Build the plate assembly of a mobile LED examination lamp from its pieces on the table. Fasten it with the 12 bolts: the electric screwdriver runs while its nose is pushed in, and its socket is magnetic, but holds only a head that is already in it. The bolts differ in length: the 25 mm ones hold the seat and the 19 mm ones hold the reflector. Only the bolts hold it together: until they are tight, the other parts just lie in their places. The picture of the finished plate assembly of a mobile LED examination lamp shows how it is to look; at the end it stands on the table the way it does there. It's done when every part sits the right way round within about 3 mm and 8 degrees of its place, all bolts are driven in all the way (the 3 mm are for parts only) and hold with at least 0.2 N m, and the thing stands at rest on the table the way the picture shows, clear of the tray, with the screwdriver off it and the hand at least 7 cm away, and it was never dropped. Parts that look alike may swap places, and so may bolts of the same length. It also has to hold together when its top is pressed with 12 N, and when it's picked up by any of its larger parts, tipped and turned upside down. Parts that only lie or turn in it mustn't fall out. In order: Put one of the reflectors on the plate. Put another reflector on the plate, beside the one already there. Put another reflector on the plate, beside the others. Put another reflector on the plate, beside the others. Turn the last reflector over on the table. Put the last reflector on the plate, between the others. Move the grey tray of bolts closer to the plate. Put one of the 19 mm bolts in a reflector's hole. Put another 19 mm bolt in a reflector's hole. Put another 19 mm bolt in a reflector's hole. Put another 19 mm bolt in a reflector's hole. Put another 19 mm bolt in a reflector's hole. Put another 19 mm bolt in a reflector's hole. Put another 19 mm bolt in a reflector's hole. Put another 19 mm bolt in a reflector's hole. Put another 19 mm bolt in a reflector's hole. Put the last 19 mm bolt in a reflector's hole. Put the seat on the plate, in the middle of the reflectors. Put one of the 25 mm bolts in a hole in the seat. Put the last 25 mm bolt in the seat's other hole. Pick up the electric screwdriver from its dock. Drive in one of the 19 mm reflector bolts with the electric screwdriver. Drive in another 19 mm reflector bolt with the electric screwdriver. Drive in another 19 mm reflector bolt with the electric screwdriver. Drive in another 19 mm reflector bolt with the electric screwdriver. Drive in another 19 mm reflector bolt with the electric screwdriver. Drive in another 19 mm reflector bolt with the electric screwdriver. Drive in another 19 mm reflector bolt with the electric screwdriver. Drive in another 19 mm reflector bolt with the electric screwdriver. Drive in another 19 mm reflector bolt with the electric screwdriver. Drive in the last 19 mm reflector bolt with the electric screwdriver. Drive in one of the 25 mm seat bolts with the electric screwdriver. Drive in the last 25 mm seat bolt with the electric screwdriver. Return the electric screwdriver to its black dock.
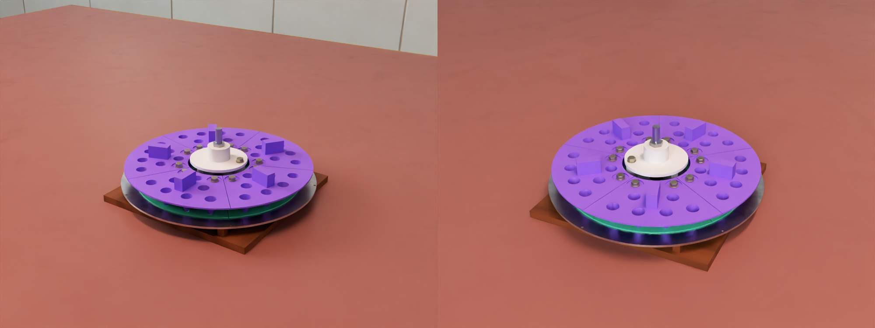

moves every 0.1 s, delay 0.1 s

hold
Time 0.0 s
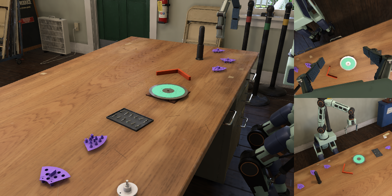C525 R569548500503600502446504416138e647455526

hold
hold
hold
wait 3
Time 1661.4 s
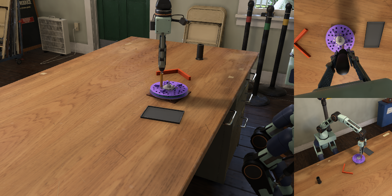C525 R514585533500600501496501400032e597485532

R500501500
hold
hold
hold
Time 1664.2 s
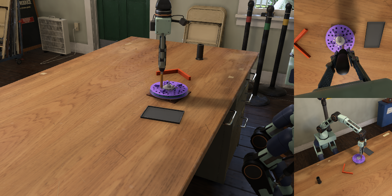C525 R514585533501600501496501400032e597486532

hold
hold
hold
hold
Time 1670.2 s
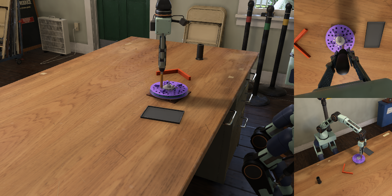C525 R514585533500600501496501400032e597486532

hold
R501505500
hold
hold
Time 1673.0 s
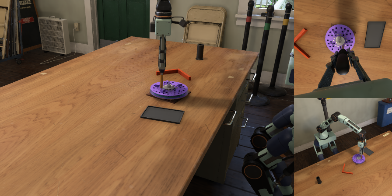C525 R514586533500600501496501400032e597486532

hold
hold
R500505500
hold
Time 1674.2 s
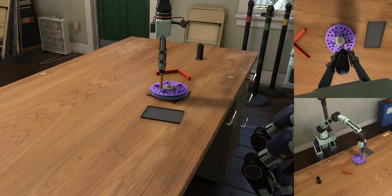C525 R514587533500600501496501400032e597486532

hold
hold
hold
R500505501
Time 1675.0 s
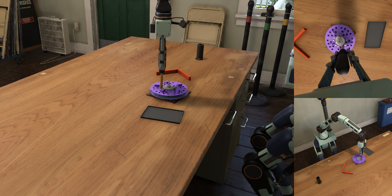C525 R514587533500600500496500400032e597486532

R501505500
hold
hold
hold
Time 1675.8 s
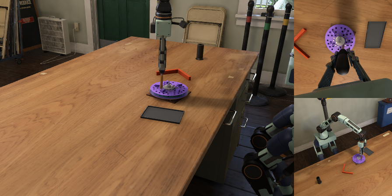C525 R515587533500600501496501400032e597486532

R500503500
R500501500
R500500500
hold
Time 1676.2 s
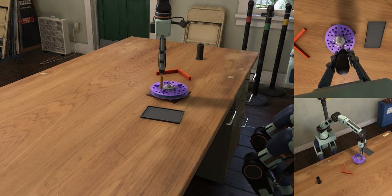C525 R514587533500600501496501400032e597486532

hold
hold
hold
hold
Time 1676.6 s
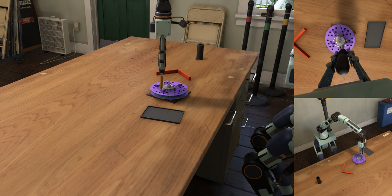C525 R514587533500600501496501400032e597486532

hold
hold
hold
hold
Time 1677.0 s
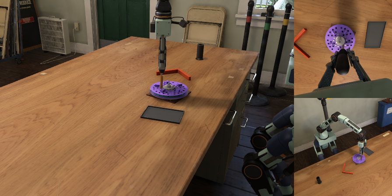C525 R514587533500600501496501400032e597486532

hold
hold
hold
hold
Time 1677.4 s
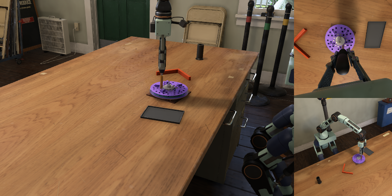C525 R514587533500600501496501400032e597486532

hold
hold
hold
hold
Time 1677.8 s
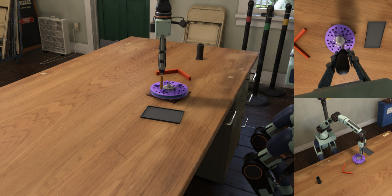C525 R514587533500600501496501400032e597486532

hold
hold
hold
hold
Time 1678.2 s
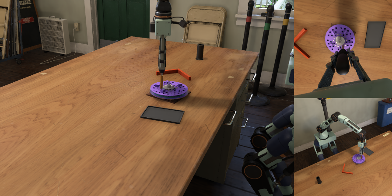C525 R514587533500600501496501400032e597486532

hold
hold
hold
hold
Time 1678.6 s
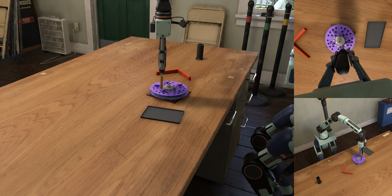C525 R514587533500600501496501400032e597486532

hold
hold
hold
hold
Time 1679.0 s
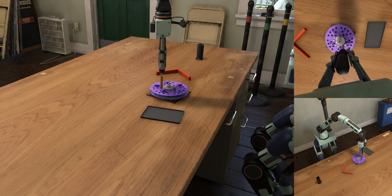C525 R514587533500600501496501400032e597486532

hold
hold
hold
hold
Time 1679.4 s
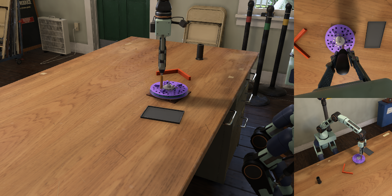C525 R514587533500600501496501400032e597486532

hold
hold
hold
hold
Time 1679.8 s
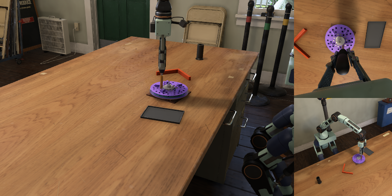C525 R514587533500600501496501400032e597486532

hold
hold
hold
hold
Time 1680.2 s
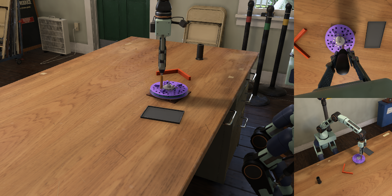C525 R514587533500600501496501400032e597486532

hold
hold
hold
hold
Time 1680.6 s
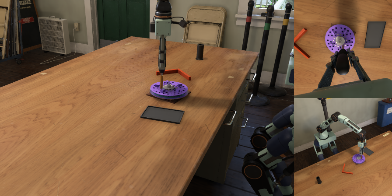C525 R514587533500600501496501400032e597486532

hold
hold
hold
hold
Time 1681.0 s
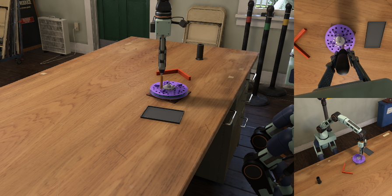C525 R514587533500600501496501400032e597486532

hold
hold
hold
hold
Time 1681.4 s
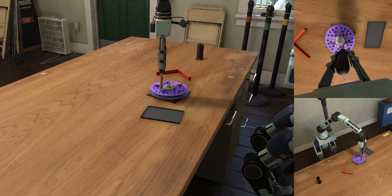C525 R514587533500600501496501400032e597486532

hold
hold
hold
hold
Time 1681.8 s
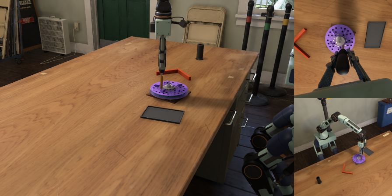C525 R514587533500600501496501400032e597486532

hold
hold
hold
hold
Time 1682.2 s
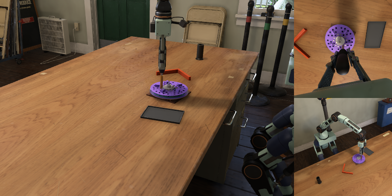C525 R514587533500600501496501400032e597486532

hold
hold
hold
hold
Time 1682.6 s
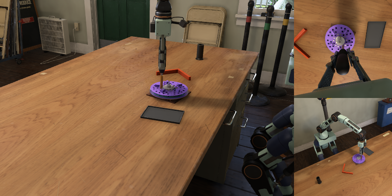C525 R514587533500600501496501400032e597486532

hold
hold
hold
hold
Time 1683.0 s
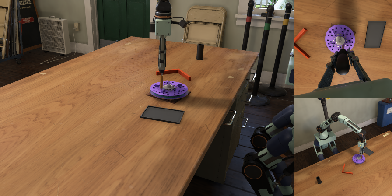C525 R514587533500600501496501400032e597486532

hold
hold
hold
hold
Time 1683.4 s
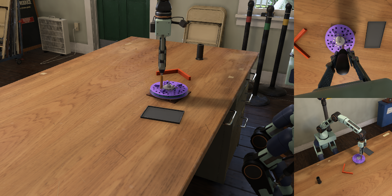C525 R514587533500600501496501400032e597486532

hold
hold
hold
hold
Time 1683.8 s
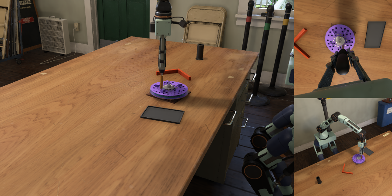C525 R514587533500600501496501400032e597486532

hold
hold
hold
hold
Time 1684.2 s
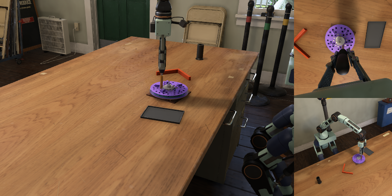C525 R514587533500600501496501400032e597486532

hold
hold
hold
hold
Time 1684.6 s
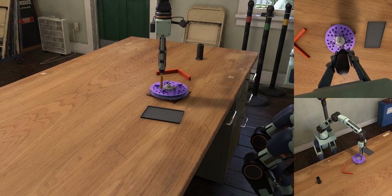C525 R514587533500600501496501400032e597486532

hold
hold
hold
hold
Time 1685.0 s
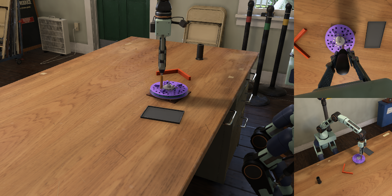C525 R514587533500600501496501400032e597486532

hold
hold
hold
hold
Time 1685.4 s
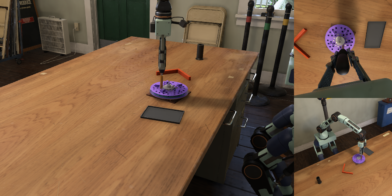C525 R514587533500600501496501400032e597486532

hold
hold
hold
hold
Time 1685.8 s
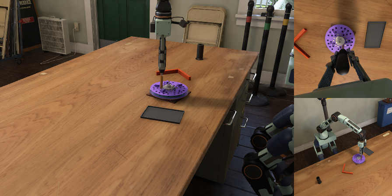C525 R514587533500600501496501400032e597486532

hold
hold
hold
hold
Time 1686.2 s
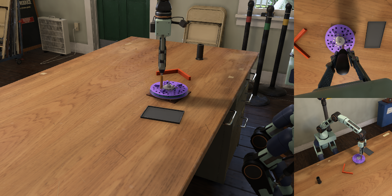C525 R514587533500600501496501400032e597486532

hold
hold
hold
hold
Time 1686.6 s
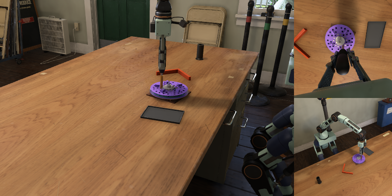C525 R514587533500600501496501400032e597486532

hold
hold
hold
hold
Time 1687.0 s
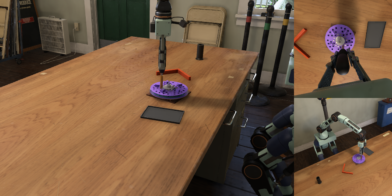C525 R514587533500600501496501400032e597486532

hold
hold
hold
hold
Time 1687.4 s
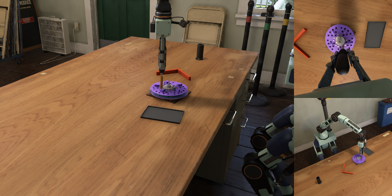C525 R514587533500600501496501400032e597486532

hold
hold
hold
hold
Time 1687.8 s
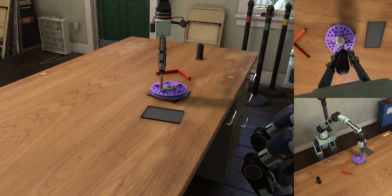C525 R514587533500600501496501400032e597486532

hold
hold
hold
hold
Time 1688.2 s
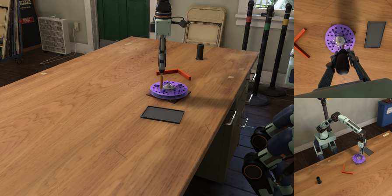C525 R514587533500600501496501400032e597486532

hold
hold
hold
hold
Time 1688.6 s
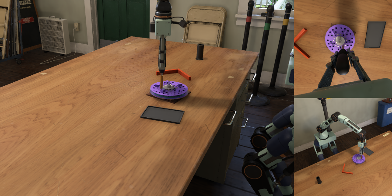C525 R514587533500600501496501400032e597486532

hold
hold
hold
hold
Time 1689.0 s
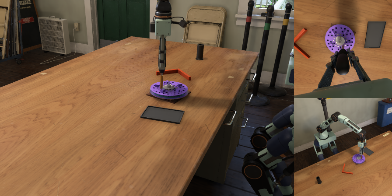C525 R514587533500600501496501400032e597486532

hold
hold
hold
R500501500
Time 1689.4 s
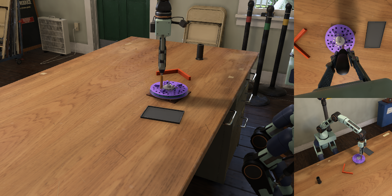C525 R514587533500600501496501400032e597486532

hold
R500501503497500500500
R500500508492500500500
R500502513487500500500
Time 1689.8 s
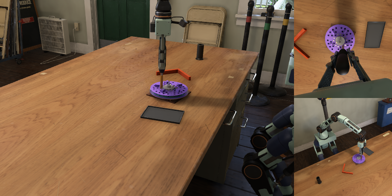C525 R514587535500600495496495400032e597486536

R500503515484500499500
R500505516484500499500
R500506516484500499500
R500506515486500499500
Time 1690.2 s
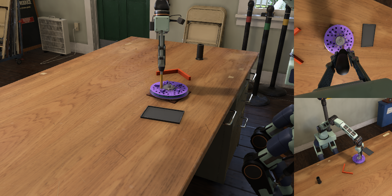C525 R514588542501595470496470405032e595491551

R500506512488500499500
R500504507493499499500
hold
R501499499
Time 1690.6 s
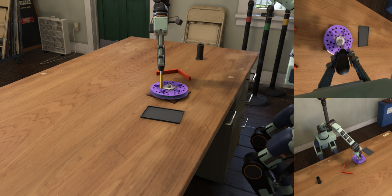C525 R514589545502590457496457410032e594496559

R501496500
R501491497505500499500
R501484490511500500500
R499484483516500501500
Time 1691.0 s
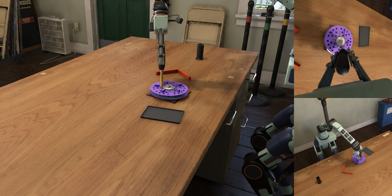C525 R514585542502595468496468405032e595492554

R498489479518500501500
R497495478517500501500
R496497477517499501500
R497498481514499501500
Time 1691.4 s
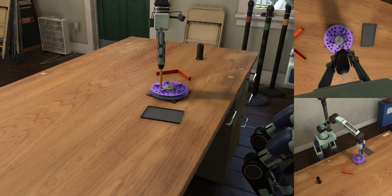C525 R513583533500600494497494400032e597486537

R498500486510500501500
R500500494505500500500
R501500498
R500500500500500500500
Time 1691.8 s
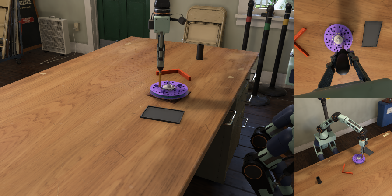C525 R513583530500600501497501400032e597486531

hold
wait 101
R501499500
R502499499
R504499499
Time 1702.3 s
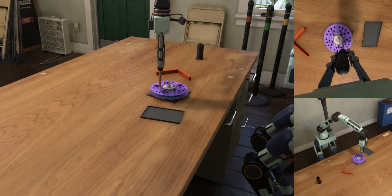C525 R513583530500600501497501400032e597486531

R506499498
R506499498
R505499499
R504499500
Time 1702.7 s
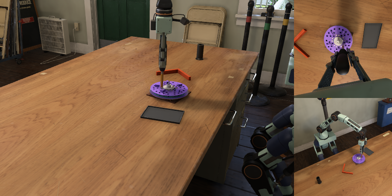C525 R515583530500600501497501400032e598484531

R502500500
hold
R500500500
R500500500
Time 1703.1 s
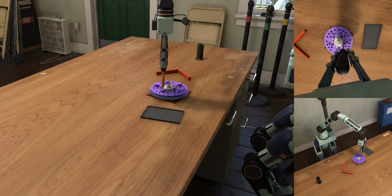C525 R516584530500600501497501400032e599484531

hold
R500500500
hold
R500500500
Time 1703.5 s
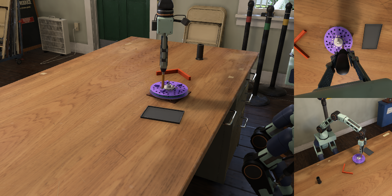C525 R516584530500600501497501400032e599484531

hold
R500501500
R500501500
hold
hold
